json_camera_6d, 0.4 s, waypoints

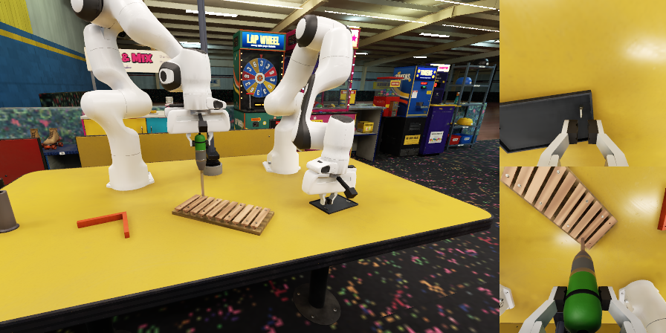R -166 -81 825, -1 95 30, -95 9 -29, 36. L 265 117 847, -9 96 27, -92 3 -39, 11. Camera 401, 1 -95 -30
{"right": {"position": [-0.166, -0.081, 0.825], "rotation": [0.307, 0.292, -0.906, -0.952, 0.087, -0.295], "gripper": 0.036}, "left": {"position": [0.265, 0.117, 0.847], "rotation": [0.385, 0.284, -0.878, -0.918, 0.027, -0.395], "gripper": 0.011}}

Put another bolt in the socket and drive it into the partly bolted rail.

{"right": {"position": [-0.166, -0.082, 0.825], "rotation": [0.307, 0.294, -0.905, -0.952, 0.086, -0.295], "gripper": 0.000}, "left": {"position": [0.266, 0.135, 0.848], "rotation": [0.378, 0.280, -0.882, -0.918, -0.012, -0.397], "gripper": 0.011}}
